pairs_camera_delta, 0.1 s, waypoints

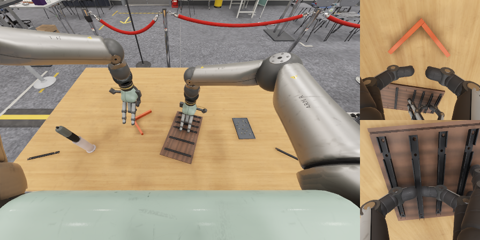R 52 -3 761, -2 61 79, -29 75 -59, 4, tips 0 -13 129, 23 83 143, 0 8 130, -23 87 141. L -235 -63 662, 0 57 82, 17 -81 57, 16, tips 0 17 129, 23 -102 129, 0 -16 130, -23 -102 129. Base. Head 0 55. Camera 640, 0 -57 -82

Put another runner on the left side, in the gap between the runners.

R: position x=+0 y=+1 z=+2 rotation rx=+0.1 ry=+0.0 rz=+0.1 grip=-4 thumb thumb_x=+0 thumb_y=+2 thumb_z=-1 index index_x=+0 index_y=+5 index_z=-3 middle middle_x=+0 middle_y=-3 middle_z=-2 ring ring_x=+0 ring_y=+7 ring_z=-5 | L: position x=+0 y=+0 z=+0 rotation rx=+0.0 ry=-0.1 rz=+0.1 grip=-1 thumb thumb_x=+0 thumb_y=+0 thumb_z=+0 index index_x=+0 index_y=+0 index_z=+0 middle middle_x=+0 middle_y=+0 middle_z=+0 ring ring_x=+0 ring_y=+1 ring_z=+0 | base forward=+0 left=+0 turn_left=+0.0 | head pan=+0.2 tilt=+0.0
